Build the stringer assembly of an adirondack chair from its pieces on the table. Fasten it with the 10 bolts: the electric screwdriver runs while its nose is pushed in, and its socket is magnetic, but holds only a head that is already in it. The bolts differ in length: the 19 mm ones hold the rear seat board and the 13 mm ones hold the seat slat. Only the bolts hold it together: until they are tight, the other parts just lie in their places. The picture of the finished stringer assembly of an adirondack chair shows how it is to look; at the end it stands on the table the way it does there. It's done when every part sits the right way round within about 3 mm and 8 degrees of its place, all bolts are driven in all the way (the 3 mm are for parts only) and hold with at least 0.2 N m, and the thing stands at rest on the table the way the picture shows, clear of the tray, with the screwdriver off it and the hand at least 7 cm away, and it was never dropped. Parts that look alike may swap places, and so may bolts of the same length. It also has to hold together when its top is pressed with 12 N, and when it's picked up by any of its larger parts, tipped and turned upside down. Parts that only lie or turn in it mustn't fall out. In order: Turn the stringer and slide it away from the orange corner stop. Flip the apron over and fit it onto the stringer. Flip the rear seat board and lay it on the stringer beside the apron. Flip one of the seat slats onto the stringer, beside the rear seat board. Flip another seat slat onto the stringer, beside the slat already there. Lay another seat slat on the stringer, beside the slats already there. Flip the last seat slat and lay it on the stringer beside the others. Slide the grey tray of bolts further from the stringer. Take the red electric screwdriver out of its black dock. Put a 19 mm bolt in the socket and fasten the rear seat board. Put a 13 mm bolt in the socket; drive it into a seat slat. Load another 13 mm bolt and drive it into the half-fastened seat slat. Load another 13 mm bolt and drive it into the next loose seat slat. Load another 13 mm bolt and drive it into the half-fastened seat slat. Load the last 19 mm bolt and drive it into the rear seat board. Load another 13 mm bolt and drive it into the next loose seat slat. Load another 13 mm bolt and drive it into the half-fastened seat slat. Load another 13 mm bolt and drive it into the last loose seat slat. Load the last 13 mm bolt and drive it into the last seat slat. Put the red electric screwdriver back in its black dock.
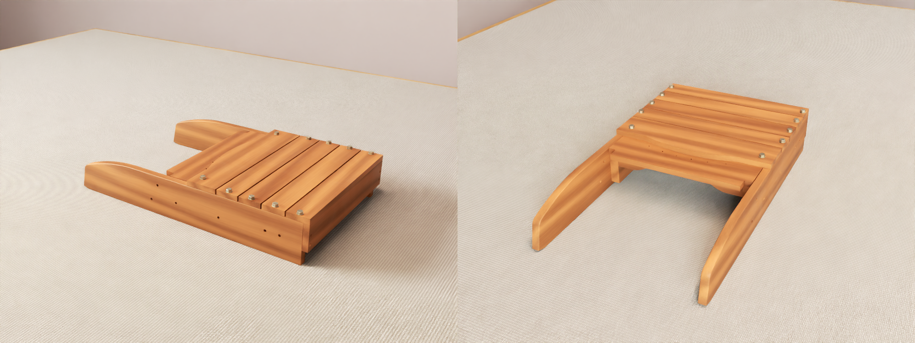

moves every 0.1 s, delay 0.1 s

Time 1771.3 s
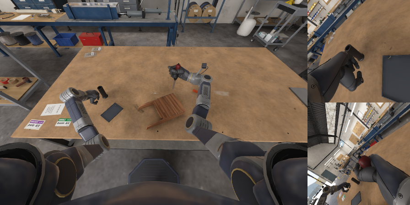C555 R520604379403498476476495597000t535565602i520539567m505538567r491533563l478532560e551613293 L394656359500600500502500400001t518465606i518441608m506457574r490460566l478461560e435625272 E500555

hold
hold
Re496498503
hold
hold
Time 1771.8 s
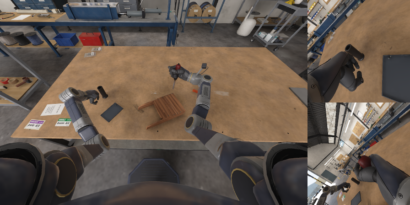C555 R520605379403498476476495597000t535565602i520539567m505538567r491533563l478532560e550613293 L394656359500600499502499400001t518465606i518441608m506457574r490460566l478461560e435625272 E500555

hold
hold
Rt499503499l499510488
Rm501506490
hold
hold
hold
Rm500506491
Rt499503498
hold
hold
Rm499506491
hold
hold
Rt499503497
hold
hold
hold
Rl500510488
hold
Rt499502499
hold
hold
hold
Rm500506491
hold
Ri502507490
hold
hold
Rt500502499
Ri501507490
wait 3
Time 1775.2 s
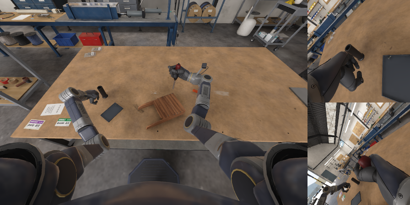C555 R520604379403498476476494597000t535565602i521539567m505538567r491533563l478532560e550613294 L394656359500600499502499400001t518465606i518441608m506457574r490460566l478461560e435625272 E500555

Rt499502499i500507490
hold
L503500499500499500500
L508501500500497500500
L516503501500494500500
Rm500507492 L525504502501490500500
L532507501500487500500
